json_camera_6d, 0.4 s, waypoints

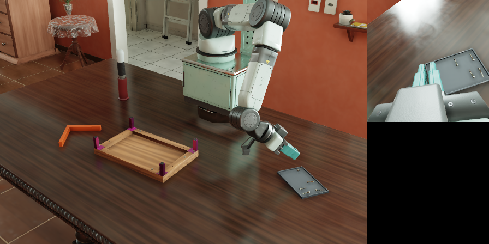R 356 101 1432, 77 50 40, 17 45 -88, 10. Camera 815, 0 -89 -46
{"arm": {"position": [0.356, 0.101, 1.432], "rotation": [0.618, -0.742, -0.261, 0.168, 0.449, -0.878], "gripper": 0.010}}

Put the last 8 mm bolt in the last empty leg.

{"arm": {"position": [0.375, 0.123, 1.441], "rotation": [0.566, -0.802, -0.189, 0.323, 0.427, -0.845], "gripper": 0.010}}
